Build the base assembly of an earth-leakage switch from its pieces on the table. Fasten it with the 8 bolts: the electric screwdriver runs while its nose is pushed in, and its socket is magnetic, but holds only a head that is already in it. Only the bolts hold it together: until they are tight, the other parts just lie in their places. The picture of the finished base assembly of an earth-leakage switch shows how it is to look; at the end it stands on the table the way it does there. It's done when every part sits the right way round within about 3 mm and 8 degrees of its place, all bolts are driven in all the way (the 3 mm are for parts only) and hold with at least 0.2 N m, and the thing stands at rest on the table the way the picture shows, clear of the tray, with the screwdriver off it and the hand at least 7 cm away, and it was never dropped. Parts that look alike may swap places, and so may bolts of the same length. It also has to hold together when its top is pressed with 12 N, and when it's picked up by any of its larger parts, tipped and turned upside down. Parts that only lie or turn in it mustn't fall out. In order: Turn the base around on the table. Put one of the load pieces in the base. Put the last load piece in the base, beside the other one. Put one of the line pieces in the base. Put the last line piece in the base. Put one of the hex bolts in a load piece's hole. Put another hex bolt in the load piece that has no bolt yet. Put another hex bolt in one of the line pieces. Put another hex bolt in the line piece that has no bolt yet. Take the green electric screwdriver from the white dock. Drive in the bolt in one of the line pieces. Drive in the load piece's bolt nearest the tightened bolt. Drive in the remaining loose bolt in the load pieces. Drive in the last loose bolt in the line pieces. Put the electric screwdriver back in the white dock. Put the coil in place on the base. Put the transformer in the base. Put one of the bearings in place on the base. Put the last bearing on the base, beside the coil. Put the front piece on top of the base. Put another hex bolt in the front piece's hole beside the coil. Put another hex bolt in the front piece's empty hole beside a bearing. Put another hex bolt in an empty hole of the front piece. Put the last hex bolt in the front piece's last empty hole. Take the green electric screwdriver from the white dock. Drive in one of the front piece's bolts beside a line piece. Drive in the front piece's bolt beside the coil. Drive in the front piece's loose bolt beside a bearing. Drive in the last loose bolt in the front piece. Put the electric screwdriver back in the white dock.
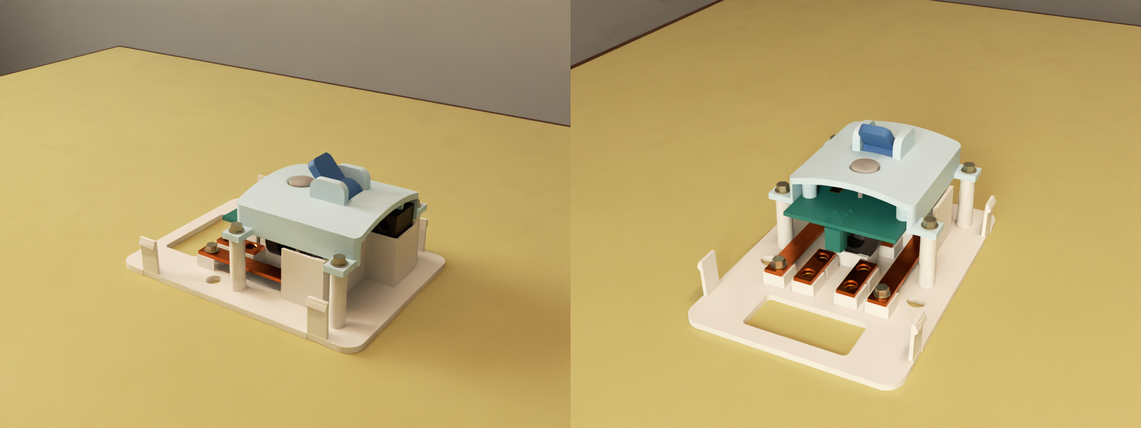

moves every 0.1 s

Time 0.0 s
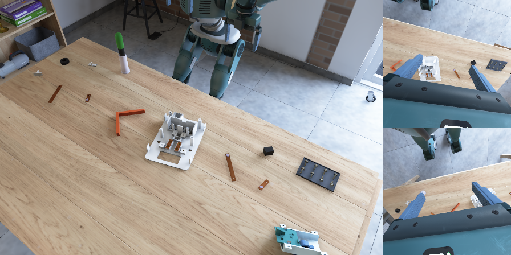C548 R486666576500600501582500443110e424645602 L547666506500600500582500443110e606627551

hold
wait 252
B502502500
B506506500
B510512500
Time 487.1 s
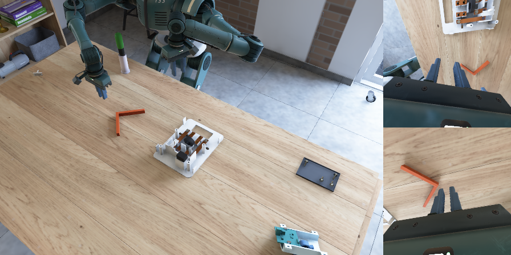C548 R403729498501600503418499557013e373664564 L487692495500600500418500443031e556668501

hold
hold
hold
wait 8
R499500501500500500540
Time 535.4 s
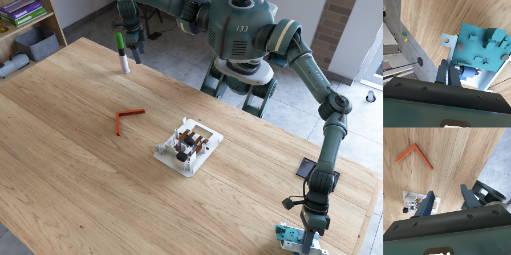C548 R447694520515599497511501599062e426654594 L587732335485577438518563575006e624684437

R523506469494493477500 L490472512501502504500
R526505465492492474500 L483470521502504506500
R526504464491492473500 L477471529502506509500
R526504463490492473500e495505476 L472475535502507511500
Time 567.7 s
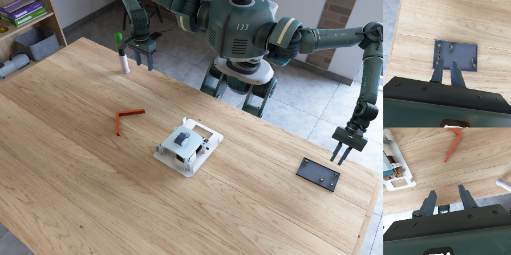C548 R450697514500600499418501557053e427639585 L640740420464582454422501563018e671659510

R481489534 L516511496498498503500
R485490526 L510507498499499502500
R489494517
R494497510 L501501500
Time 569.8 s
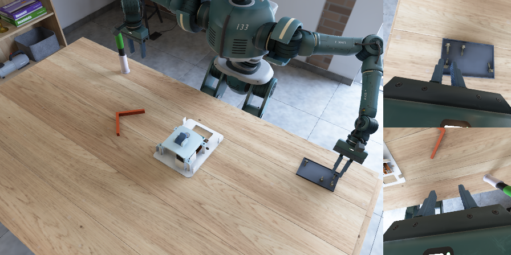C548 R443692526500600500418500557053e428648599 L641751414463580452422501562018e671668504

L497501502
R500500500 L496500503
L496500504
L495500504
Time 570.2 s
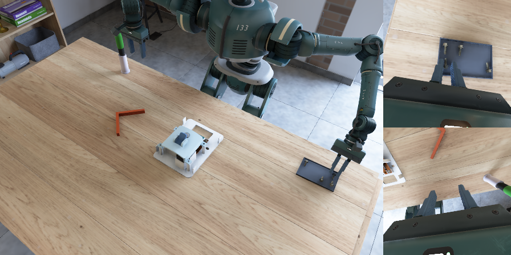C548 R443692526500600500418500557053e428648599 L640752416463580452422501562018e671668504

L496500503
L497500502
hold
L499500501
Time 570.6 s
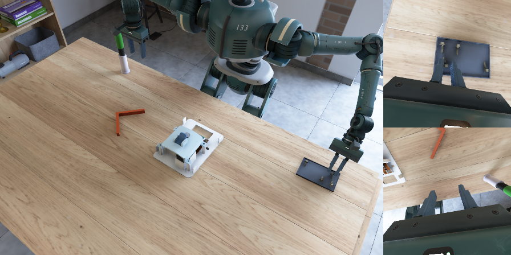C548 R443693526500600500418500557053e428648599 L638752417463580452422501562018e671667504

hold
hold
hold
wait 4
L500500500500498500500
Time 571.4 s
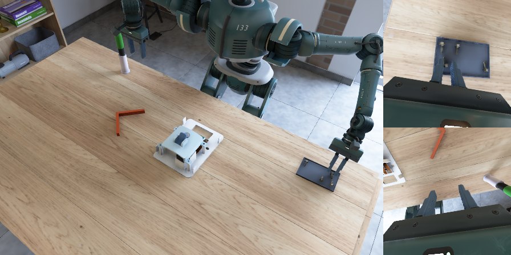C548 R443693526500600500418500557053e428648599 L638752417463580452421501562018e671667504

L500500499500495500500
L501500499500491500500
L502500498500487500500
L502499499500488500500
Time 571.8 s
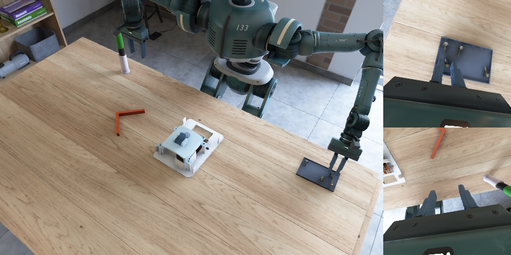C548 R443692526500600500418500557053e428648599 L639752416470580447413501550018e671660501

L501499499499491500500
L500499499499494500500
L499498499500495501500
L499498499500495501500
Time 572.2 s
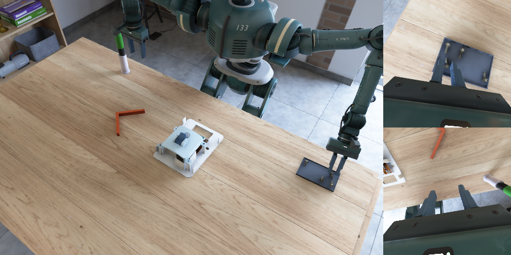C548 R443693526500600500418500557053e428648599 L639751416475579444409500542018e668650492

L499501500500493500500
L500503500500490500500
L501504501500488500500
L502504500500490499500
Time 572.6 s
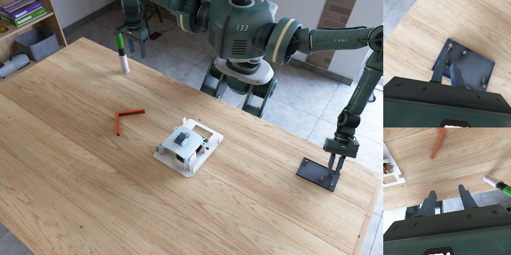C548 R443693526500600500418500557053e428648599 L639752416483579441404500528018e661640478

L501505501501494499500
L501505500
hold
L501501500
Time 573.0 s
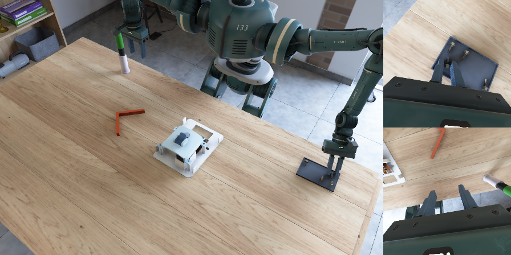C548 R443693526500600500418500557053e428648599 L639754416485579441403500525018e659641474

hold
hold
L500500500500500500482
hold
hold
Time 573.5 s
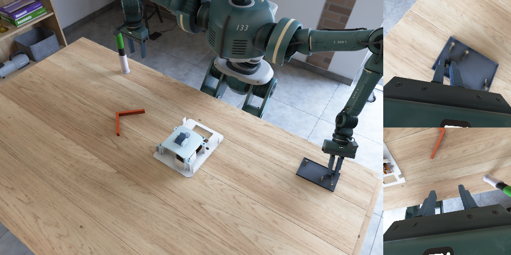C548 R443693526500600500418500557053e428648599 L639753416485579441403500525013e659641474

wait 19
L500499500
L500496500
L500489499500500501500
L499483497501499502500
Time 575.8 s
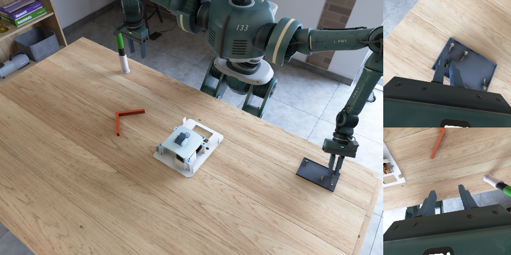C548 R443693526500600500418500557053e428648599 L639751416485579441403500525013e659639476

L498479492504498505500
L495479486507497508500
L492482480511495512500
L486486476514493515500
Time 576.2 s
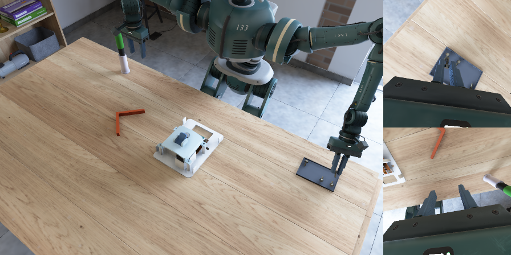C548 R443693526500600500418500557053e428648599 L637743410478583448403487519013e661637481

L476490476518492517500
L467494480520492518500
L459496485521491518500
L453495490521491516500
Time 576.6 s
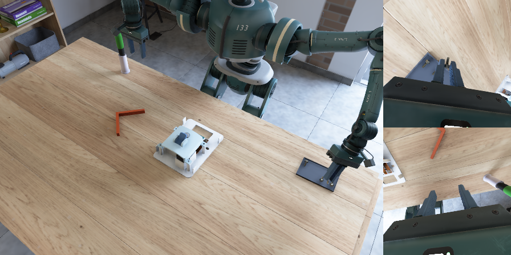C548 R443693526500600500418500557053e428648599 L624740401461587468409459500013e660644474

L449495495521491514500
L448495498521491513500
L447495500521492511500
L446494501521493510500
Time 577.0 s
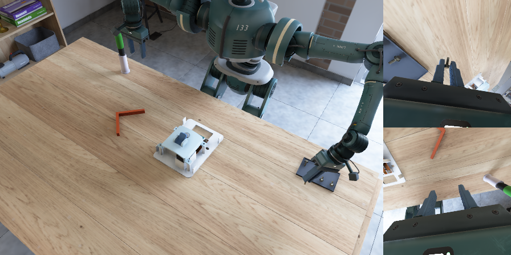C548 R443693526500600500418500557053e428648599 L602737400448585490419447474013e657653465

L447495502521493509500
L447495503521493508500
L447495505521493507500e483552483
L446494506520494506500
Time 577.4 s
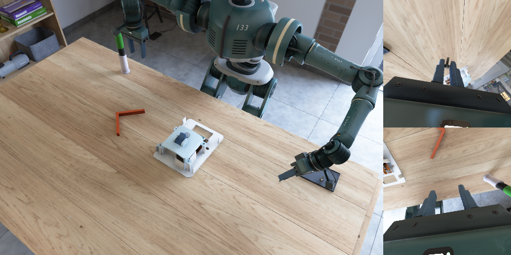C548 R443692526500600500418500557053e428648599 L580735401438578509429450450013e653673458

L446494506519495505500
L446495508519496504500
L447494509518496503500
L448495510517496502500
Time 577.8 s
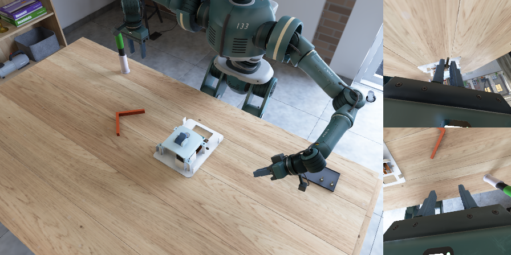C548 R443693526500600500418500557053e428647599 L557733404432569526436462433013e639689450

L448495511517497501500
L449495512516497501500
L450495514515498501500
L450496514514498501500
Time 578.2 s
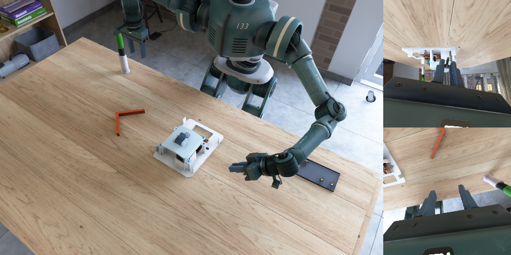C548 R443693526500600500418500557053e428647599 L535731409430560538439478424013e624697444

L450496515513498501500
L450496516512498500500
L451496517511499500500
L454498517510499500500
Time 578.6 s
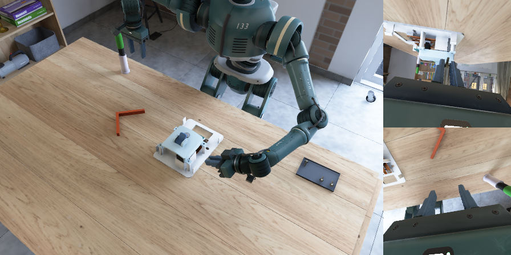C548 R443692526500600500418500557053e428647599 L514729415429552547441493420013e608701440

L461502514509499500500
L470506511507499500500
L480509507504500500500
L489511504502500500500
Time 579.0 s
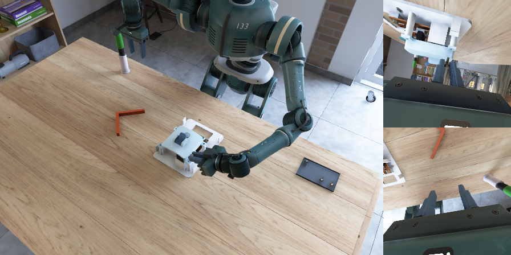C548 R443693526500600500418500557053e428647599 L500731420429547552441501419013e597704440

L495509502
L499507500
hold
hold
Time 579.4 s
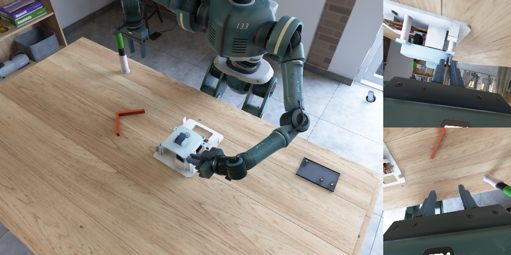C548 R443693526500600500418500557053e428647599 L499734420429547552442502419013e595705441

hold
hold
L500500500501500500500
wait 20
L500501500
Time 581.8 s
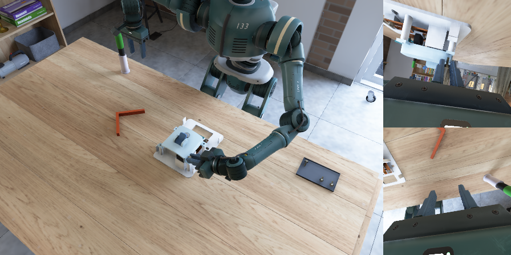C548 R443693526500600500418500557053e428647599 L499734420429546553441502419013e595705441

L500502500
L501504500499501500500
L501505499
L501504498
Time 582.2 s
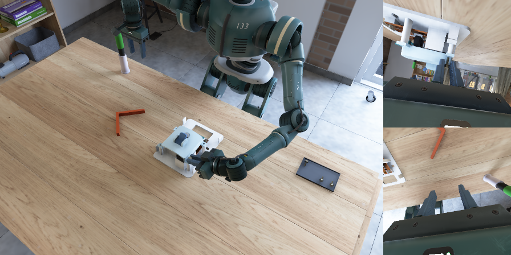C548 R443693526500600500418500557053e428647599 L500736420429547553441502419013e595705441

L501503498500501499500
L501502499498500497500
L501502500496500495500
L500501500493500491500
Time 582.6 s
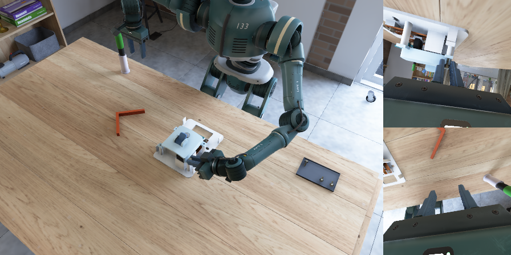C548 R443693526500600500418500557053e428647599 L500736420431551552441502420013e595704440

L499500501491500487500
L498500501490500485500
L498500501490500486500
L498500501491500488500
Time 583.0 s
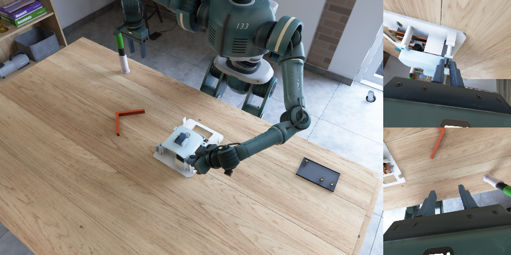C548 R443693526500600500418500557053e428647599 L499737420443570544441503419013e593698437

L499499501494500492500
L499499501497500496500
hold
hold
